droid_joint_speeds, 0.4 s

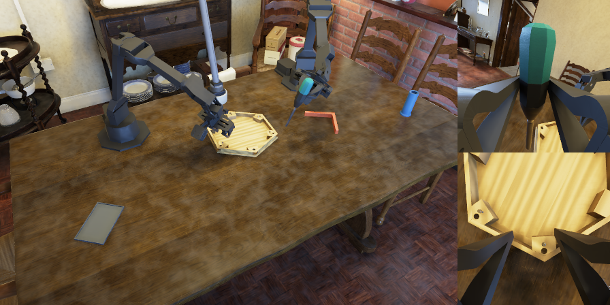R joints 42 15 104 25 57 -82, 323 -137 825, -16 33 -93, 93 37 -3, 54. L joints 30 9 114 132 45 55, 470 113 1012, 48 -88 1, -84 -46 28, 34. Camera 1238 -594 1619, -66 35 -66, 47 88 0

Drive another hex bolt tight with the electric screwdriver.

[-0.31, -0.36, 0.68, 1.15, -0.10, -0.88, 0.01, 0.37, 0.10, -0.12, 0.06, -0.12, -0.16, 0.64]
